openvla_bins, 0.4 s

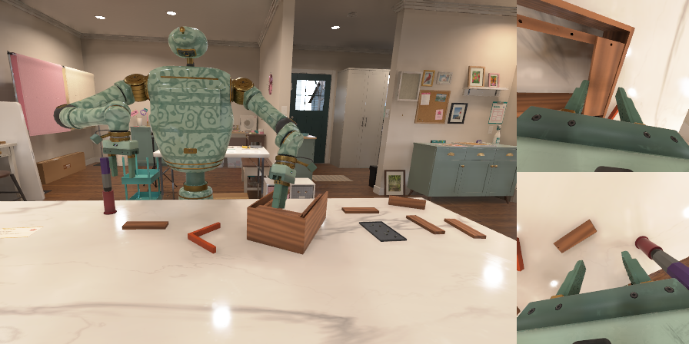R -487 6 939, -3 97 23, -97 -8 23, 64. L 65 103 822, -17 98 -7, -41 -14 -90, 48. Base. Camera 417, 2 -97 -23

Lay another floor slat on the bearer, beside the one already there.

128 128 128 128 128 128 148 128 110 124 128 128 128 111 128 128 128
